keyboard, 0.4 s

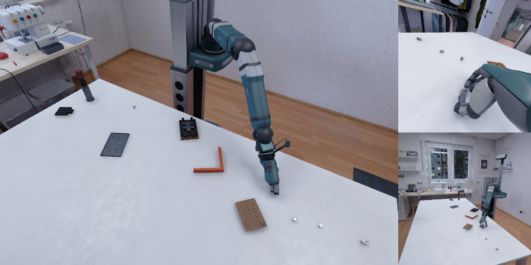R 342 784 459, 42 90 -10, -23 0 -97, 12, tips 18 28 106, 17 66 108, 7 44 74. Base. Camera 780, 1 71 70, 100 -2 0

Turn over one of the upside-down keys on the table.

> x8 thumb 0 5 0 index 1 -7 0
